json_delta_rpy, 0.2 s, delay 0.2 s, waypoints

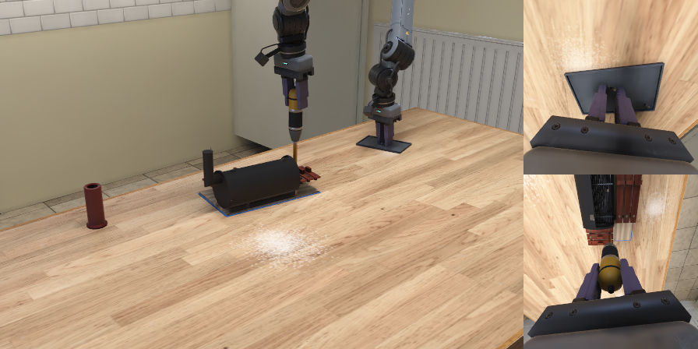R 329 -157 229, 0 12 -99, -100 0 0, 35. L 283 266 17, 2 13 -99, -100 2 -1, 19. Base. Camera 1435 -1183 647, -71 59 -38, 64 77 -1

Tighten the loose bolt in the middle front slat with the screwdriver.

{"right": {"position": {"x": -0.1, "y": -0.1, "z": -2.1}, "rotation": {"roll": 0.0, "pitch": -0.1, "yaw": -0.1}, "grip": 0.00}, "left": {"position": {"x": -0.5, "y": 0.7, "z": -0.2}}, "base": {"forward": 0.0, "left": -0.2, "turn_left": 0.0}}
